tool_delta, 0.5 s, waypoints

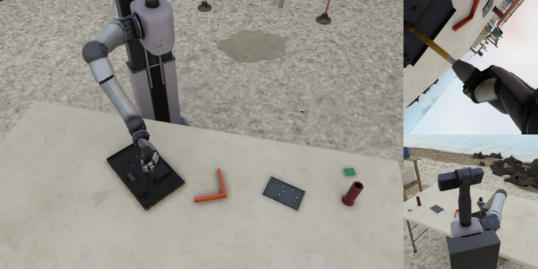R -218 953 657, -22 24 -95, 97 0 -23, 0, tips 13 36 102, 18 42 103, 4 39 102, -10 39 100. Base. Camera 1125, -1 76 65, 100 1 0

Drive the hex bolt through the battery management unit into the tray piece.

R507500500500501500500t504522489i498483490m500497498r500499499 B500500500
